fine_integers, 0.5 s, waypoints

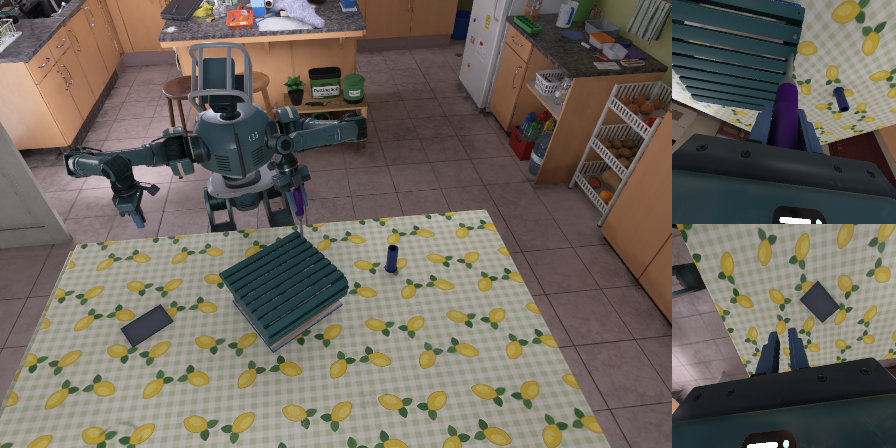R 389 -351 351, 0 0 -100, 99 -17 0, 14. L 465 139 339, 36 12 -92, -30 96 1, 31. Base. Camera 1519 -70 1283, -69 22 -70, 32 95 -2
38946,-35140,35098,24009,20235,66,1385,46472,13882,33884,-4100,27250,887,3053,0,0,0

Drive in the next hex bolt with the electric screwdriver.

38989,-35149,35080,24012,20240,59,1384,46761,13816,33385,-4104,27318,756,76,1,-3,-1
